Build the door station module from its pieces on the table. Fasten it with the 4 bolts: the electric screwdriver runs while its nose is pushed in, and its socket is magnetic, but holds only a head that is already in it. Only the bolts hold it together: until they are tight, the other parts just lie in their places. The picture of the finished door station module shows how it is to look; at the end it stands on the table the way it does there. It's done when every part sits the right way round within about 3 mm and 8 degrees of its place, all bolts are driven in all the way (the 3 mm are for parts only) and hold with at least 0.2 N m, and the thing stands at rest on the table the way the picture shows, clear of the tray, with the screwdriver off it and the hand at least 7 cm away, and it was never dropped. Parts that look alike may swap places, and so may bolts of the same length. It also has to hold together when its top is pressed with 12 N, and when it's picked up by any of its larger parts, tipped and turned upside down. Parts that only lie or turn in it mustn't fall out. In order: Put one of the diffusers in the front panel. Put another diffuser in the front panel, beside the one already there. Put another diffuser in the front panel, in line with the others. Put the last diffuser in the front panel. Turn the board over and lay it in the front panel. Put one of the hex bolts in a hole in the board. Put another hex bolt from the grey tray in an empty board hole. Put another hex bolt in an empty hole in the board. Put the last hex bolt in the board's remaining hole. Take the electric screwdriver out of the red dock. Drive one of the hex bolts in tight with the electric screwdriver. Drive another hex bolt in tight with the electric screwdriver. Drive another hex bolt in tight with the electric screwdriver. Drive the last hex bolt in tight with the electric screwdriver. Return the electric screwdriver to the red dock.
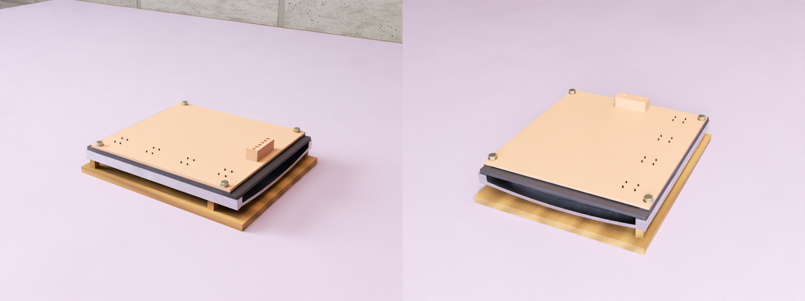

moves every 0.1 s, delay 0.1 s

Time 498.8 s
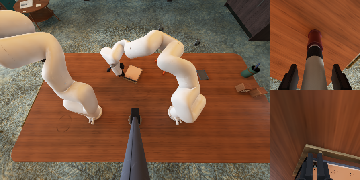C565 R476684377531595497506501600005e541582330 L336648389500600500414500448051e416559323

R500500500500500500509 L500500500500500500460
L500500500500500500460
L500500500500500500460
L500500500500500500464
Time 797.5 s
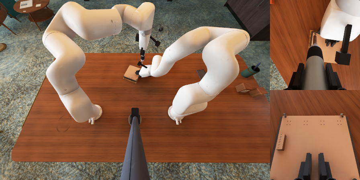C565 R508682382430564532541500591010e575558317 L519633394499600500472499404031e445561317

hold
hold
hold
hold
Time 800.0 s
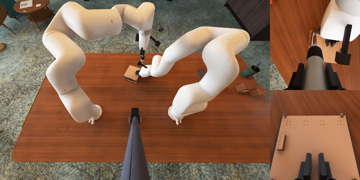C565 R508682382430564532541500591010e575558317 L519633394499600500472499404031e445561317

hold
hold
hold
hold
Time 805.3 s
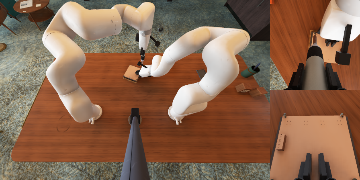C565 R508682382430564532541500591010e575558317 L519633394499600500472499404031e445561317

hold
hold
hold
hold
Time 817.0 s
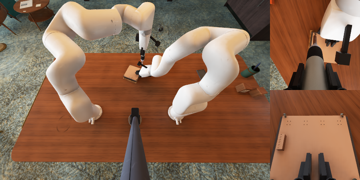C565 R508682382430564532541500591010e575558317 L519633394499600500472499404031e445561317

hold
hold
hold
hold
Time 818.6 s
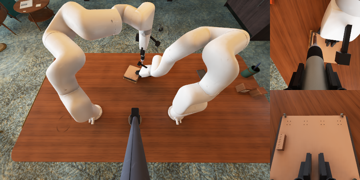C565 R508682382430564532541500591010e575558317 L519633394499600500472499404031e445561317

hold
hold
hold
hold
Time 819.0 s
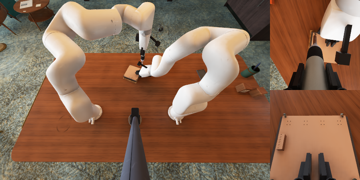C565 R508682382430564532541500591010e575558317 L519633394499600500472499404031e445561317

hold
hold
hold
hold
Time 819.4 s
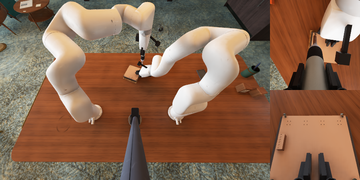C565 R508682382430564532541500591010e575558317 L519633394499600500472499404031e445561317

hold
hold
hold
hold
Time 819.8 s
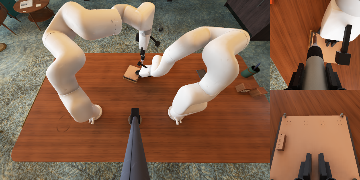C565 R508682382430564532541500591010e575558317 L519633394499600500472499404031e445561317

hold
hold
hold
hold
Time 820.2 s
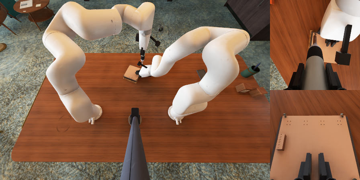C565 R508682382430564532541500591010e575558317 L519633394499600500472499404031e445561317

hold
hold
hold
hold
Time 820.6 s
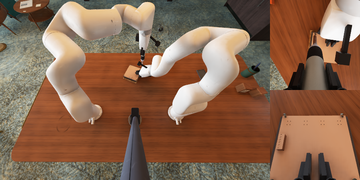C565 R508682382430564532541500591010e575558317 L519633394499600500472499404031e445561317

hold
hold
hold
hold
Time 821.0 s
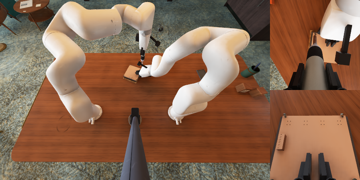C565 R508682382430564532541500591010e575558317 L519633394499600500472499404031e445561317

hold
hold
hold
hold
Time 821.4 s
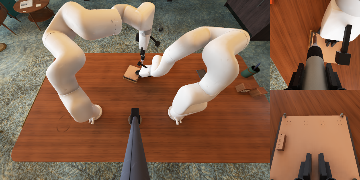C565 R508682382430564532541500591010e575558317 L519633394499600500472499404031e445561317

hold
hold
hold
hold
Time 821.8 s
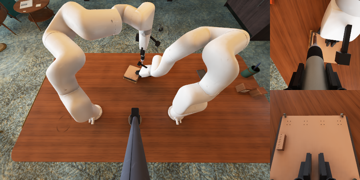C565 R508682382430564532541500591010e575558317 L519633394499600500472499404031e445561317

hold
hold
hold
hold
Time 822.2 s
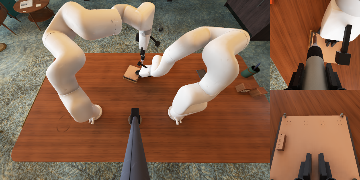C565 R508682382430564532541500591010e575558317 L519633394499600500472499404031e445561317

hold
hold
hold
hold
hold
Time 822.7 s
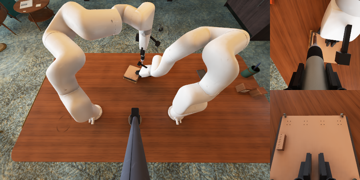C565 R508682382430564532541500591010e575558317 L519633394499600500472499404031e445561317

hold
hold
hold
hold
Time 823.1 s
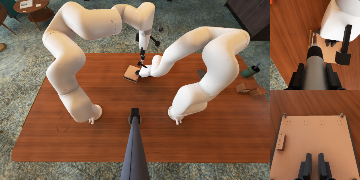C565 R508682382430564532541500591010e575558317 L519633394499600500472499404031e445561317

hold
hold
hold
hold
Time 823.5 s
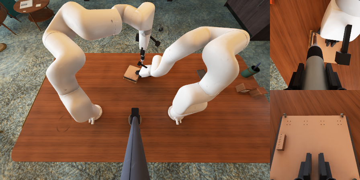C565 R508682382430564532541500591010e575558317 L519633394499600500472499404031e445561317

hold
hold
hold
hold
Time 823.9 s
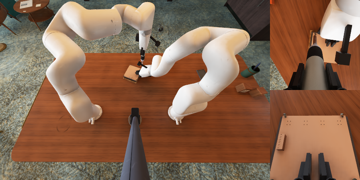C565 R508682382430564532541500591010e575558317 L519633394499600500472499404031e445561317

hold
hold
hold
hold
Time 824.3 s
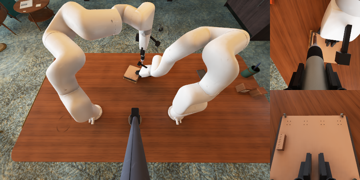C565 R508682382430564532541500591010e575558317 L519633394499600500472499404031e445561317

hold
hold
hold
hold
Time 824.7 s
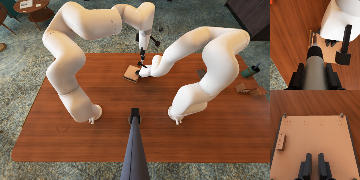C565 R508682382430564532541500591010e575558317 L519633394499600500472499404031e445561317

hold
hold
hold
hold
hold
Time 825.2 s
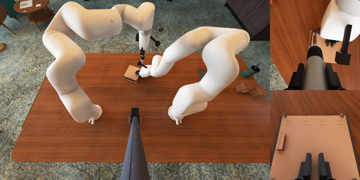C565 R508682382430564532541500591010e575558317 L519633394499600500472499404031e445561317

hold
hold
hold
hold
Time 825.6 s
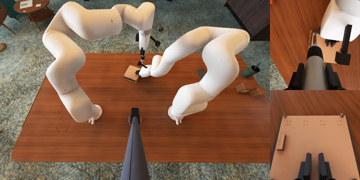C565 R508682382430564532541500591010e575558317 L519633394499600500472499404031e445561317

hold
hold
hold
hold
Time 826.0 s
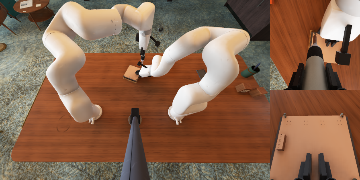C565 R508682382430564532541500591010e575558317 L519633394499600500472499404031e445561317

hold
hold
hold
hold
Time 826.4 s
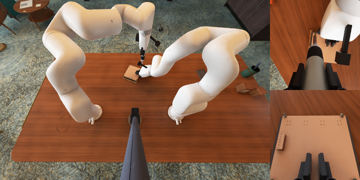C565 R508682382430564532541500591010e575558317 L519633394499600500472499404031e445561317

hold
hold
hold
hold
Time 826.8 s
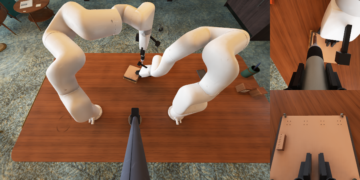C565 R508682382430564532541500591010e575558317 L519633394499600500472499404031e445561317

hold
hold
hold
hold
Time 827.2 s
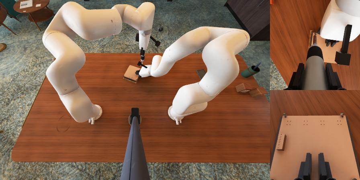C565 R508682382430564532541500591010e575558317 L519633394499600500472499404031e445561317

hold
hold
hold
hold
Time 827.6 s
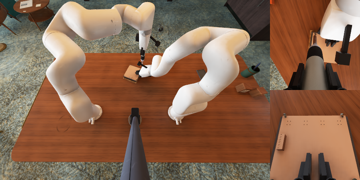C565 R508682382430564532541500591010e575558317 L519633394499600500472499404031e445561317

hold
hold
hold
hold
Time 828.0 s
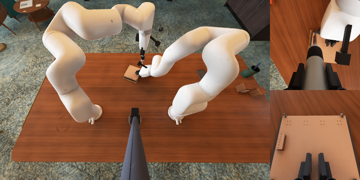C565 R508682382430564532541500591010e575558317 L519633394499600500472499404031e445561317

hold
hold
hold
hold
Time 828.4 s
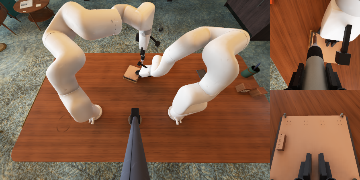C565 R508682382430564532541500591010e575558317 L519633394499600500472499404031e445561317

hold
hold
hold
hold
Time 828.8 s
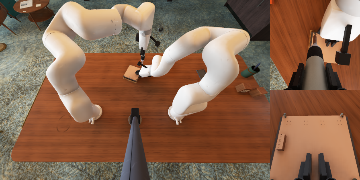C565 R508682382430564532541500591010e575558317 L519633394499600500472499404031e445561317

hold
hold
hold
hold
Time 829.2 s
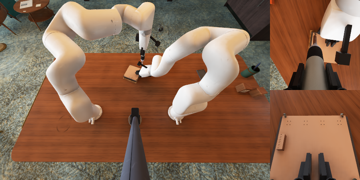C565 R508682382430564532541500591010e575558317 L519633394499600500472499404031e445561317

hold
hold
hold
hold
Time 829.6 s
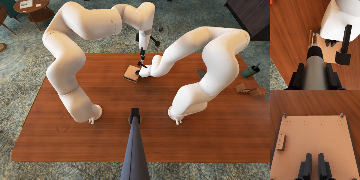C565 R508682382430564532541500591010e575558317 L519633394499600500472499404031e445561317

hold
hold
hold
hold
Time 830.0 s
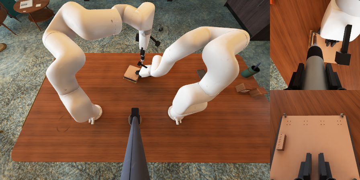C565 R508682382430564532541500591010e575558317 L519633394499600500472499404031e445561317

hold
hold
hold
hold
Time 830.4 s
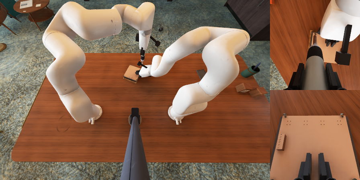C565 R508682382430564532541500591010e575558317 L519633394499600500472499404031e445561317

hold
hold
hold
hold
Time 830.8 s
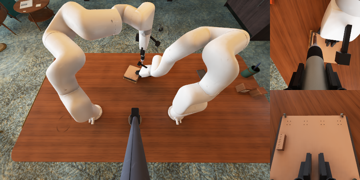C565 R508682382430564532541500591010e575558317 L519633394499600500472499404031e445561317

hold
hold
hold
hold
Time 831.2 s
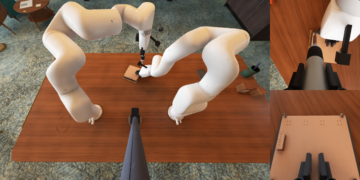C565 R508682382430564532541500591010e575558317 L519633394499600500472499404031e445561317

hold
hold
hold
hold
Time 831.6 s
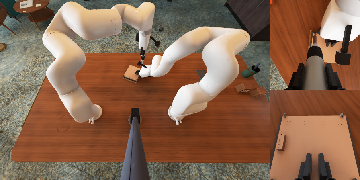C565 R508682382430564532541500591010e575558317 L519633394499600500472499404031e445561317

hold
hold
hold
hold
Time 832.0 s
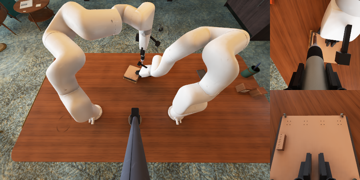C565 R508682382430564532541500591010e575558317 L519633394499600500472499404031e445561317

hold
hold
hold
hold
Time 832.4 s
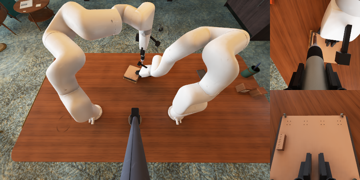C565 R508682382430564532541500591010e575558317 L519633394499600500472499404031e445561317

hold
hold
hold
hold
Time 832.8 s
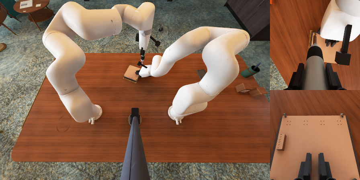C565 R508682382430564532541500591010e575558317 L519633394499600500472499404031e445561317

hold
hold
hold
hold
